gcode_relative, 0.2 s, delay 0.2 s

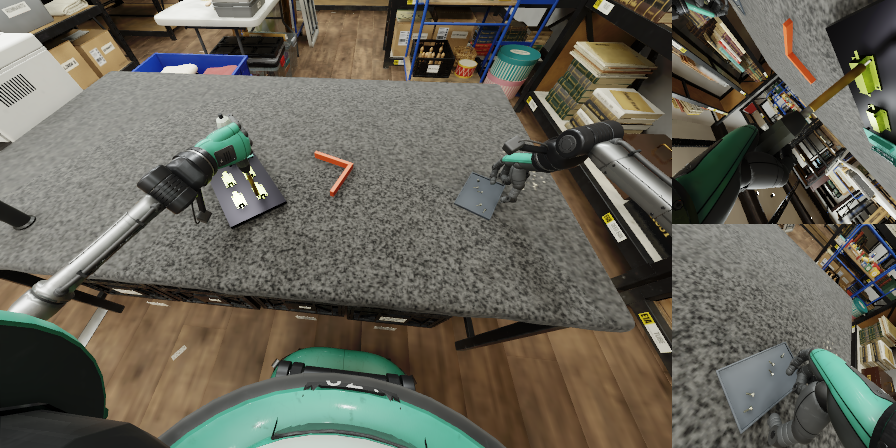R 586 -364 42, -18 0 -98, 98 0 -18, 40, tips 15 9 115, 15 84 116, 6 44 74, -10 41 66, -21 39 59. L 578 301 191, 90 44 -6, -43 90 11, 0, tips 34 -64 103, 20 -39 66, 5 -38 66, -9 -34 62, -22 -32 59. Base. Camera 137 8 509, 55 7 -83, 10 -99 -1

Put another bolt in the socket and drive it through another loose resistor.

T1 G91 G1 X0.0 Y0.0 Z0.0 A0.0 B0.0 C0.0 S39.8
T2 G91 G1 X-0.8 Y0.5 Z-1.7
